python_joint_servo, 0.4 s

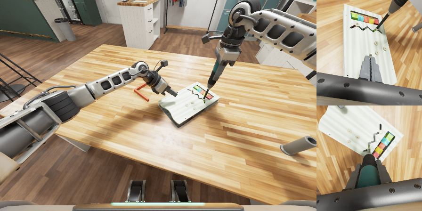R joints 88 41 -79 77 -94 100 -44, 529 -252 197, 0 0 -100, 99 -17 0, 34. L joints 63 16 -71 72 -85 54 -27, 514 -81 95, 4 -75 -66, -93 -27 25, 2. Torso joints 366. Base. Head 0 50. Camera 116 0 475, 64 0 -77, 0 -100 0
right.servo_j([1.543, 0.719, -1.377, 1.349, -1.632, 1.740, -0.774])
right.gripper.move(0.034)
left.servo_j([1.100, 0.284, -1.238, 1.258, -1.479, 0.942, -0.472])
left.gripper.move(0.002)
torso.move(0.366)
base.move(0.000, 0.000, 0.000)
head.move(0.000, 0.872)

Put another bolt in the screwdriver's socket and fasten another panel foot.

right.servo_j([1.533, 0.719, -1.380, 1.347, -1.633, 1.730, -0.777])
right.gripper.move(0.000)
left.servo_j([1.037, 0.082, -1.195, 1.037, -1.432, 0.889, -0.983])
left.gripper.move(0.000)
head.move(0.001, 0.870)
